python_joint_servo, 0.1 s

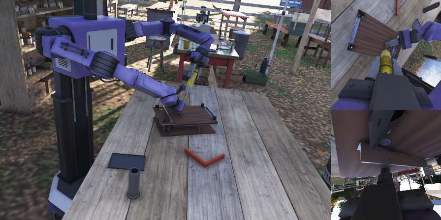R joints 87 0 60 69 -26 -26 123, 489 196 92, -2 74 -67, -100 -3 0, 1. L joints 114 76 64 101 -31 -88 16, 487 307 259, 3 -51 -86, -48 -76 43, 34. Torso joints 770. Base. Camera 1014 -883 685, -44 78 -45, 84 53 10
right.servo_j([1.511, -0.005, 1.041, 1.208, -0.446, -0.462, 2.148])
right.gripper.move(0.001)
left.servo_j([1.994, 1.327, 1.123, 1.769, -0.542, -1.527, 0.283])
left.gripper.move(0.034)
torso.move(0.770)
base.move(0.000, 0.000, 0.000)

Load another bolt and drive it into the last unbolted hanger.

right.servo_j([1.514, -0.002, 1.046, 1.214, -0.444, -0.460, 2.146])
right.gripper.move(0.000)
left.servo_j([1.999, 1.333, 1.124, 1.775, -0.542, -1.532, 0.287])
left.gripper.move(0.000)
